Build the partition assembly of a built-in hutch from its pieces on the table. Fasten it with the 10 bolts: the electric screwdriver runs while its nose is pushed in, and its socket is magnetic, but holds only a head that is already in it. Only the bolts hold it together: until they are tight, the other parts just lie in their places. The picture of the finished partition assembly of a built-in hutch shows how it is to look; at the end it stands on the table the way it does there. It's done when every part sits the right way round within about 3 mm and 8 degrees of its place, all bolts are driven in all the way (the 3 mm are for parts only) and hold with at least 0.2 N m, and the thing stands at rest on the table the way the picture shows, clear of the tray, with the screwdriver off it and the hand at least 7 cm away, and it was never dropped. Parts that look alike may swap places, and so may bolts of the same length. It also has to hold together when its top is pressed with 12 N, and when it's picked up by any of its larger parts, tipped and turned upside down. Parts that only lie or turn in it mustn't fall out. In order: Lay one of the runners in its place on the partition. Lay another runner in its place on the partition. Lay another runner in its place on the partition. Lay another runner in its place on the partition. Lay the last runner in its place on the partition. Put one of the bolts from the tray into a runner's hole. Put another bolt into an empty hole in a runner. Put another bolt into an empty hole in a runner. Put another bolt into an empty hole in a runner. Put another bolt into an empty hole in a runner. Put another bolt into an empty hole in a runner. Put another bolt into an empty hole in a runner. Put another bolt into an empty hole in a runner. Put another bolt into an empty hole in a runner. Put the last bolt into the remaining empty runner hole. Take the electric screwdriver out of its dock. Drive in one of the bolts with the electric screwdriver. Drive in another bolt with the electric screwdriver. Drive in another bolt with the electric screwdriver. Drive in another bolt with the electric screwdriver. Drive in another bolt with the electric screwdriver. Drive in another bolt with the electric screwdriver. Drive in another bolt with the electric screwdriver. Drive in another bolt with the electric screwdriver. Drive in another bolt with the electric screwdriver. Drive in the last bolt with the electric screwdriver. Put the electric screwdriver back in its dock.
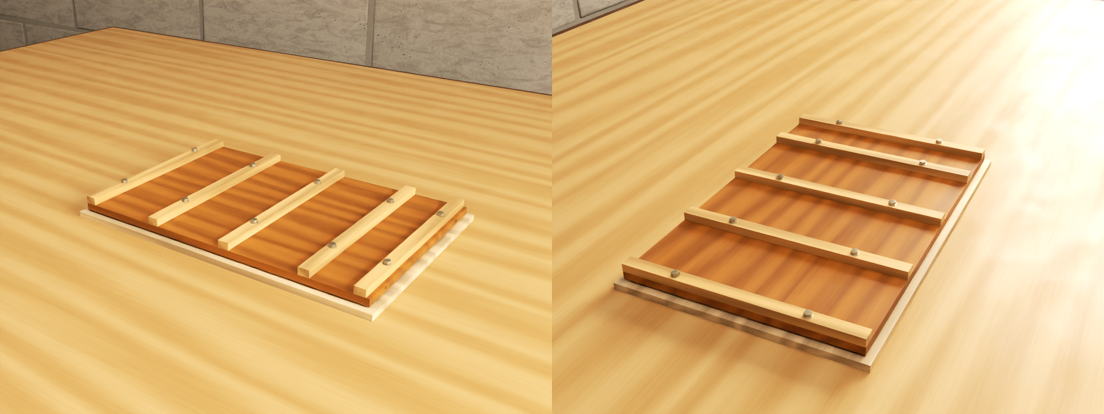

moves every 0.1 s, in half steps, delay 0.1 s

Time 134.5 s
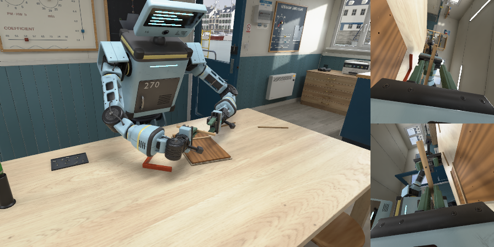C521 R512607501544501590499600499010e422590488 L528607504457503410500400497040e574591628

R508512489476486510500 L579514552530500496500
R512514495474484511500 L586516560532498495500
R512514495469484511500 L589518562533498493500e533394536
R513516493469486511500 L588518564535498494500
R513516493468484508500 L592518565535496494500e512416533
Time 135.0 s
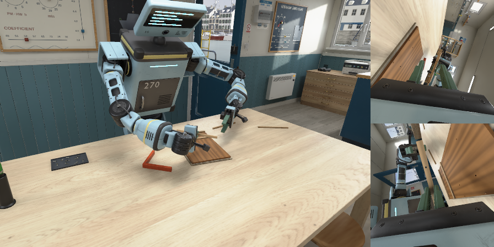C521 R513611498531525592492597476010e432581486 L551611520459530414495405470040e586564637

R513516493468484508500 L596520563535494494500
R514514491468484508500 L594522562535496494500e502448526
R512514491469484506500 L594520562536496492500
R512512491468484505500 L595520565536494492500
R512510491469484504500 L593514564534494491500
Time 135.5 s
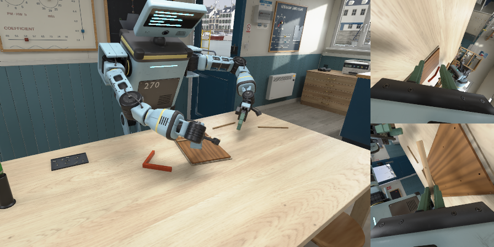C521 R517615496514553584491585448010e442573486 L576616538465558426493420440040e588547645

R512516491469486504500 L592518565534494491500
R515514490467486503500 L596516566534494491500
R515512490468484501500 L595516565534494491500
R515512490468484501500 L596518563533492490500
R515512490469484499500 L595516565533492490500
